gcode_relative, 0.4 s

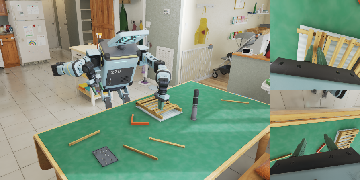R 438 -303 184, 6 33 -94, -46 85 27, 60. L 689 106 64, 2 -8 -100, -98 -20 -1, 15. Base. Camera 1941 -666 804, -85 38 -37, 41 91 0

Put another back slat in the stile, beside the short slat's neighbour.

T2 G91 G1 X3.2 Y-0.6 Z-2.2 A0.0 B0.0 C0.0 S0.0
